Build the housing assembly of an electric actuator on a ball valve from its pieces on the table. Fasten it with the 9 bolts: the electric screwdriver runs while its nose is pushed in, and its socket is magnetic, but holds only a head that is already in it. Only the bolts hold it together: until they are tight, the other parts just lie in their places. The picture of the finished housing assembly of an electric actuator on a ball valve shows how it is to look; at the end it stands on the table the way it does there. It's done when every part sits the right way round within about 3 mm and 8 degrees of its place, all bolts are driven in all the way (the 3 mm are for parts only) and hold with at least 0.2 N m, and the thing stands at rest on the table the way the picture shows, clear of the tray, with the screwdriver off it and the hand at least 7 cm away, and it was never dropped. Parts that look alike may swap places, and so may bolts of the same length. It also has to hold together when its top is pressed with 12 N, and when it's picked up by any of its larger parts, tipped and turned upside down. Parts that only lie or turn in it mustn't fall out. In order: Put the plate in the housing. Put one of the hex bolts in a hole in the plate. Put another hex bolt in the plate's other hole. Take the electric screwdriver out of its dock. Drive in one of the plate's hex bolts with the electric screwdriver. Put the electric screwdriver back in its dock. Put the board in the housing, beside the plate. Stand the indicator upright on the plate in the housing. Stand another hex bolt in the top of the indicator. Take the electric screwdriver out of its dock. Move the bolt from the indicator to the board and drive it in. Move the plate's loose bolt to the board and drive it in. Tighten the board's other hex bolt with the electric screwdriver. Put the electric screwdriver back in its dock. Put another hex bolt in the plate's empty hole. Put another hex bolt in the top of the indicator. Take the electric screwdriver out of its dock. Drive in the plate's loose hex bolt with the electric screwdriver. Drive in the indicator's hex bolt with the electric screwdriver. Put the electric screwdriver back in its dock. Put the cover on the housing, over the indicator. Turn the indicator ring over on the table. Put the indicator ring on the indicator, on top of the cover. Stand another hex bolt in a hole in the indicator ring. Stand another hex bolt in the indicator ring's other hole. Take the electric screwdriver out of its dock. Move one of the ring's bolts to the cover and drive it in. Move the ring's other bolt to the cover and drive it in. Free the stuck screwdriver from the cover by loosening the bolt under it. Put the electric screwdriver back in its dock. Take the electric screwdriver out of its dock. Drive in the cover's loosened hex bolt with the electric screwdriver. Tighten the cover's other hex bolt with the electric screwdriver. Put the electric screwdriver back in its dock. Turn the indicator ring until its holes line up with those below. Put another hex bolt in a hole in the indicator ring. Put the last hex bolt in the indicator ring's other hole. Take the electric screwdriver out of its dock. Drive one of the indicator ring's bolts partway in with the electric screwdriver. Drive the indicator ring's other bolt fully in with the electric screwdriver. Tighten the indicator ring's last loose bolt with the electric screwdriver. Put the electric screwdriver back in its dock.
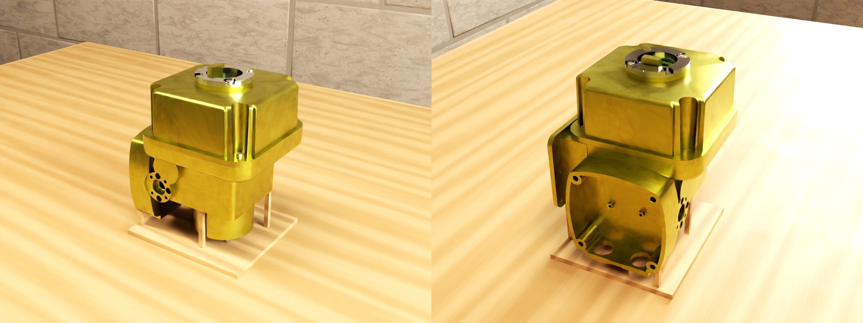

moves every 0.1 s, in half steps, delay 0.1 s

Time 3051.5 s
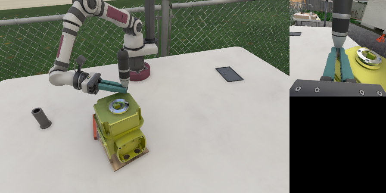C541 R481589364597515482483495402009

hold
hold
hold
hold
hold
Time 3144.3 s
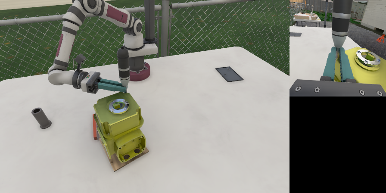C541 R481588364597515483483495402009

hold
hold
hold
hold
hold
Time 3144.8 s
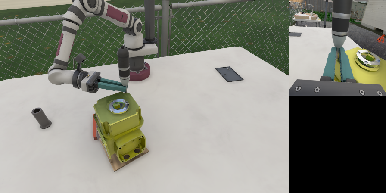C541 R481588364597515483483495402009

hold
hold
hold
hold
R500498500
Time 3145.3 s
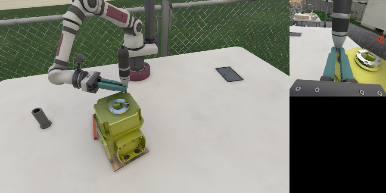C541 R481588364597515483483495402009

hold
hold
R498498501
R496498502
R496498502
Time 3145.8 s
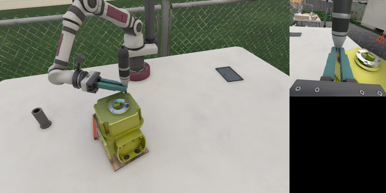C541 R481588364597515483483495402009

hold
R498500501
R496500502
hold
R498498501
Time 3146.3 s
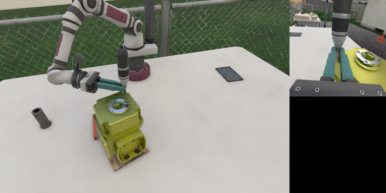C541 R480588364597515483483495402009

R498498501
hold
hold
hold
hold
